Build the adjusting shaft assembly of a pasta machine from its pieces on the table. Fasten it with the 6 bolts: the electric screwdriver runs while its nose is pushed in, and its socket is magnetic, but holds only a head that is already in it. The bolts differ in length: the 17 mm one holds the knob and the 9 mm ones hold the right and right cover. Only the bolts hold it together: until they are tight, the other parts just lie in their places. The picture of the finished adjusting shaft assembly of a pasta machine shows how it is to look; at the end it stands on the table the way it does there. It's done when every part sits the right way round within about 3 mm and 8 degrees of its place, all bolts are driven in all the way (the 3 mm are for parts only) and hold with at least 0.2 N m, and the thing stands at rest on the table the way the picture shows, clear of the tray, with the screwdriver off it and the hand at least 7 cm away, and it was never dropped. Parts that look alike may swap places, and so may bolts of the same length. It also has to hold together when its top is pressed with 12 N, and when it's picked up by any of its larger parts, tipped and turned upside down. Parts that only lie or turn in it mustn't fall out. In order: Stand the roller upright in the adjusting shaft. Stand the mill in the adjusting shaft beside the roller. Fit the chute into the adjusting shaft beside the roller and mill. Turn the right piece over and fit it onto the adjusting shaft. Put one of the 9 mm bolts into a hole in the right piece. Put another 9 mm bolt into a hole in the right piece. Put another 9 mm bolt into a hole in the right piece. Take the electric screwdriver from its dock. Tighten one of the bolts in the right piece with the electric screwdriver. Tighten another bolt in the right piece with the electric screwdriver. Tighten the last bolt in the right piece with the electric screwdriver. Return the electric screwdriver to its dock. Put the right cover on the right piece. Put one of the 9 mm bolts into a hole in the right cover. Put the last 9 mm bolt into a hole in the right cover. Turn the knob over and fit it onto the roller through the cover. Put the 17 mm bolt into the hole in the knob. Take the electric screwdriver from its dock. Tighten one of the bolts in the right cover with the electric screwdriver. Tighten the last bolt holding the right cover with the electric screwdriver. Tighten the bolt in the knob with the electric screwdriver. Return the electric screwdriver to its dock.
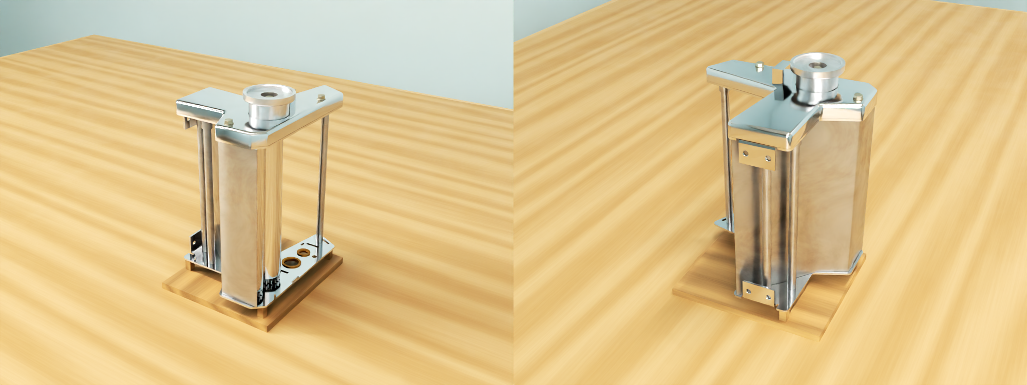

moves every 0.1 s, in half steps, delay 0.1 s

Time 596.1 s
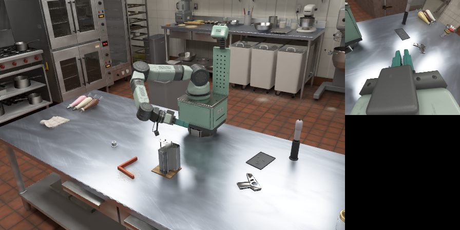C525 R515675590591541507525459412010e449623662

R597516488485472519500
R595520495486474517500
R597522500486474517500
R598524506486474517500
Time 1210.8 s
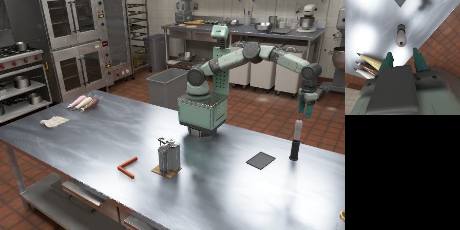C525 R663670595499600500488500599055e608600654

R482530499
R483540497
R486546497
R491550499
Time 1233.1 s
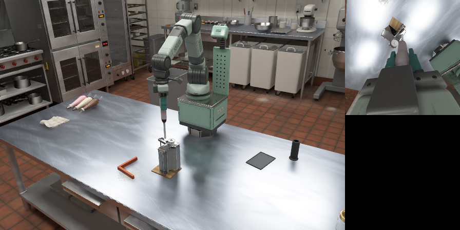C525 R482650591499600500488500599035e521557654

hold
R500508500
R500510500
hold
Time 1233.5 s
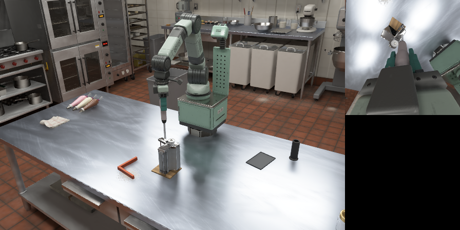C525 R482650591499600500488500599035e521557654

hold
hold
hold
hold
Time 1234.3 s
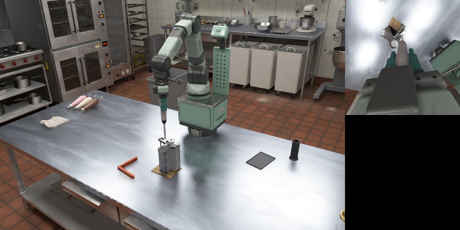C525 R482651591499600500488500599035e521557654

R500508500
hold
hold
R500508500
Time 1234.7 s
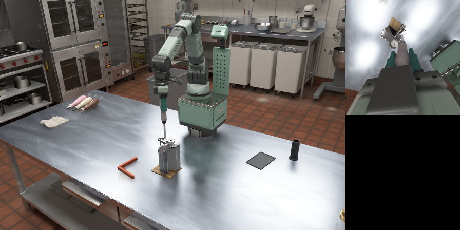C525 R482651591499600500488500599035e521557654

R500510500
hold
hold
hold
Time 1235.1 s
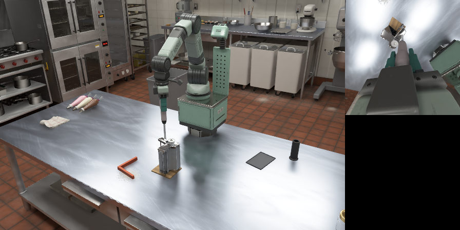C525 R482651591499600500488500599035e521557654

hold
hold
hold
hold
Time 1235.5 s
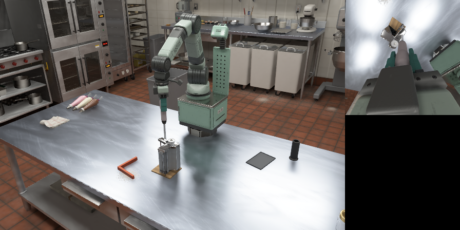C525 R482651591499600500488500599035e521557654

hold
R500510500
hold
hold
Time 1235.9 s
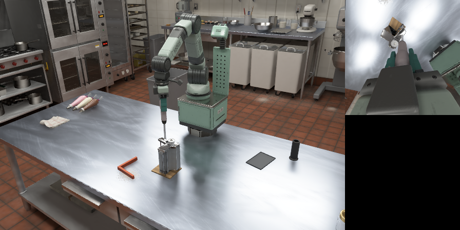C525 R482651591499600500487500599034e521557654

hold
hold
Re494500503
hold
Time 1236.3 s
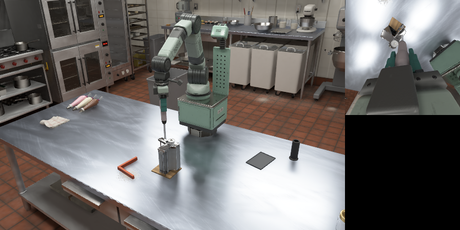C525 R482651591500600500488500599034e521557654

hold
R502508501
hold
hold
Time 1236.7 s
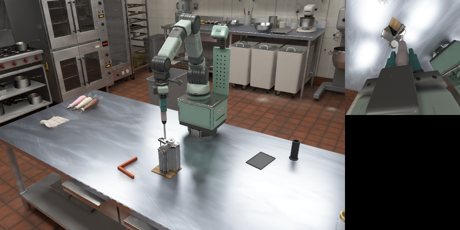C525 R482651591499600500488500599034e520557654

hold
hold
hold
hold
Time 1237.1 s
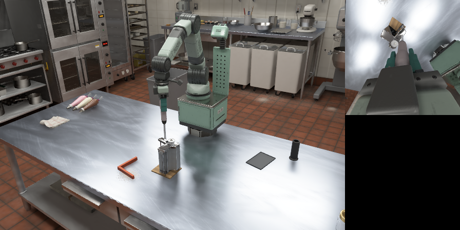C525 R482651591499600500488500599034e520557654

hold
hold
hold
hold
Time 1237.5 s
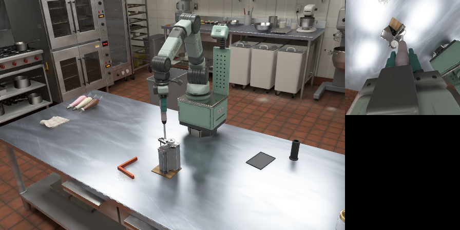C525 R482651591499600500488500599034e520557654

hold
hold
hold
hold
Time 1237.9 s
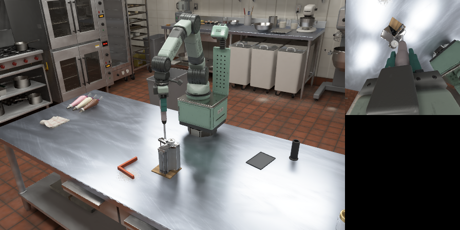C525 R482651591499600500488500599034e520557654

hold
hold
hold
hold
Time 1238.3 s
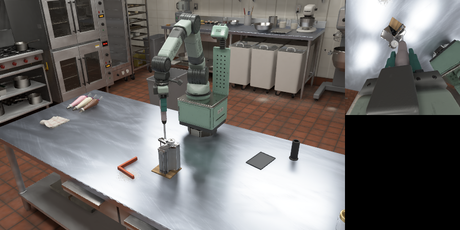C525 R482651591499600500488500599034e520557654

hold
hold
hold
hold
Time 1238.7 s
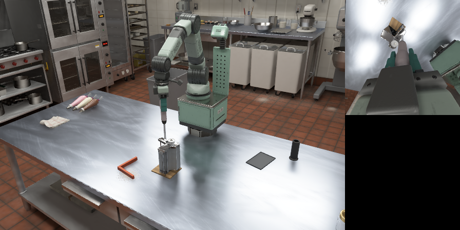C525 R482651591499600500488500599034e520557654

hold
hold
hold
hold
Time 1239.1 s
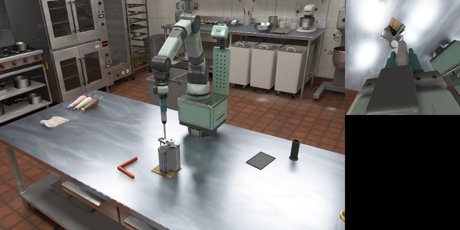C525 R482651591499600500488500599034e520557654

hold
hold
R500506500
R500502500
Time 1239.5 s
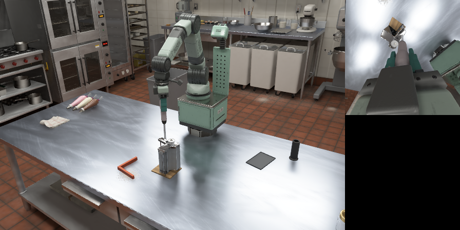C525 R482651591499600500488500599034e520557654

R502498501
R503492499
R503484499
R508474491
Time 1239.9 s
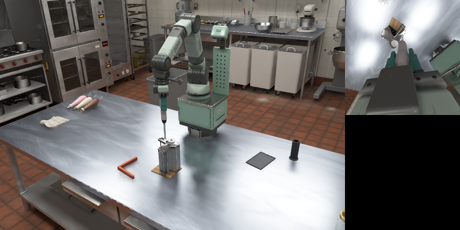C525 R482650591499600500488500599034e520557655

R516470477
R526476459
R536486440
R542494434
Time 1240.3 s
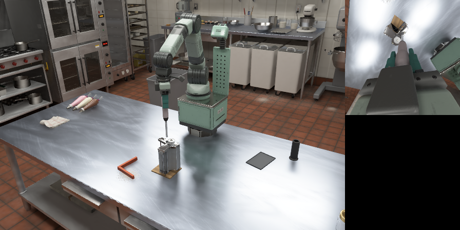C525 R486645586499600500488500599034e521557654

R537504443
R527508458
R513508477
R506506490
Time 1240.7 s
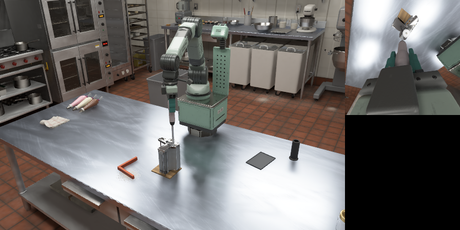C525 R493646574499600500488500599034e523561646

hold
hold
R499498502499500502500
hold
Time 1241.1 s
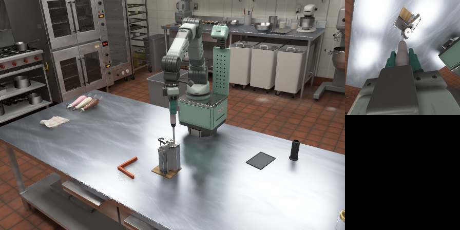C525 R494647572499600500488500599034e523562645

hold
R500498500
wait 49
R503500499
R504502500
R506504501
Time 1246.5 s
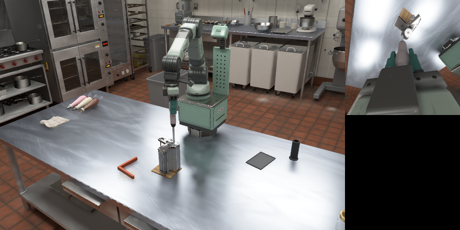C525 R494647573499600500488500599034e523561645

R508504502501500498500
R506502501
R504500500
hold
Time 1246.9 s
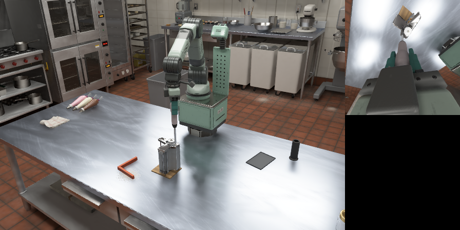C525 R496648573499600500488500599034e523562645

hold
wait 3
R500500500
R500502500
R500504500
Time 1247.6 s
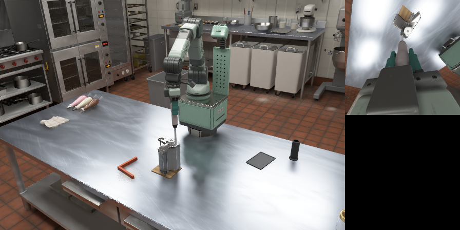C525 R496648573499600500488500599034e523561645

R500504500
R500504500
R500498500
hold
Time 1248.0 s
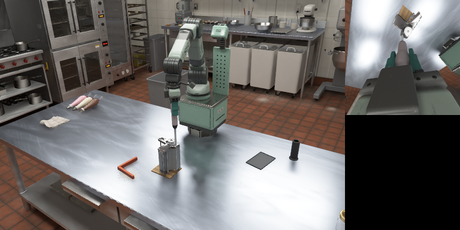C525 R496649573499600500488500599034e523562644

hold
hold
hold
hold
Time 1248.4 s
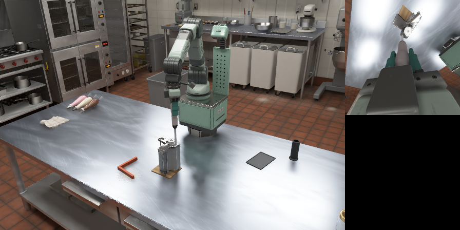C525 R496649573499600500488500599034e523562644

hold
hold
R500504500
R500512500
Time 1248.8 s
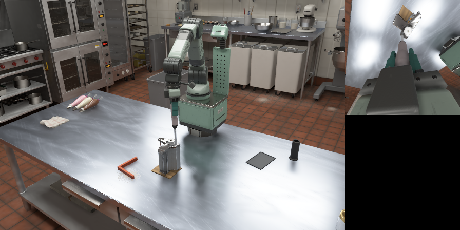C525 R496649573499600500488500599034e523562644

R500516500
hold
R502510501
R502510501
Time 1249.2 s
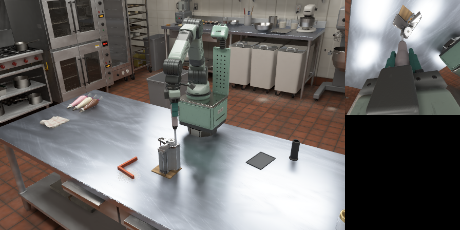C525 R496650573499600500488500599034e523562644

hold
R499510502
hold
hold
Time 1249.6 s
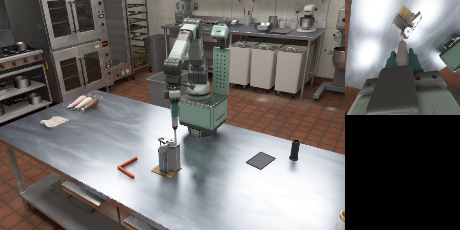C525 R496651573499600500488500599034e523562644

hold
hold
R500510500
hold
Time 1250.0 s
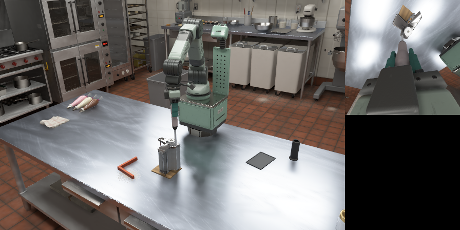C525 R496651573499600500488500599034e523562644

hold
hold
hold
R500510500
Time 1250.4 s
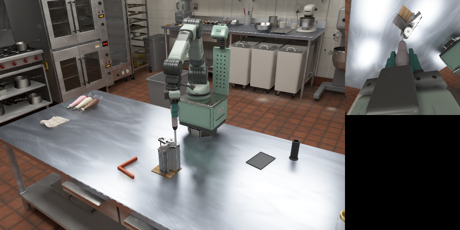C525 R496651573500600500488500599034e523562644

hold
hold
hold
hold
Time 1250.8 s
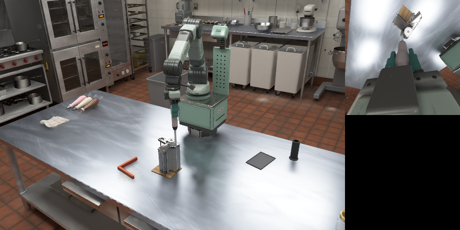C525 R496651573500600500488500599034e523562644

R502510501
hold
hold
hold
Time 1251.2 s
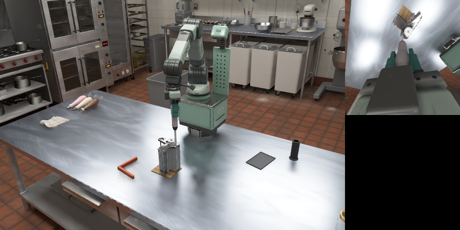C525 R496651573499600500488500599034e523562644

hold
hold
R499510502
hold
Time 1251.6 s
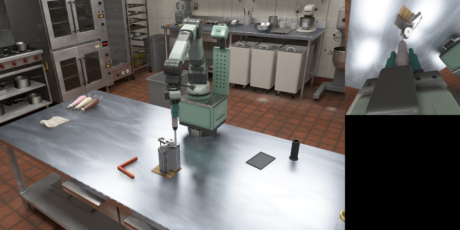C525 R496651573499600500487500599034e523562644

hold
hold
hold
hold
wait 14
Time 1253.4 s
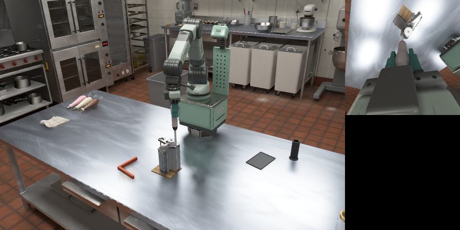C525 R496651573499600500488500599034e523562644

hold
hold
hold
hold
hold
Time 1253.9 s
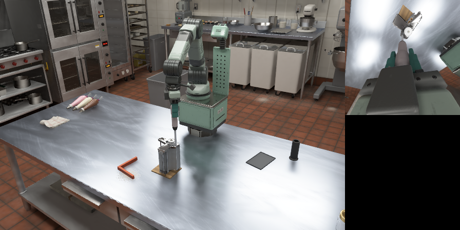C525 R496651573499600500488500599034e523562644

hold
hold
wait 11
R500506500
R500504500
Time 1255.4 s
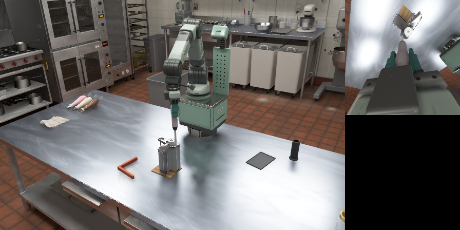C525 R496651573499600500488500599034e523562644

R500500500
R500494500
R499488502
R497480505
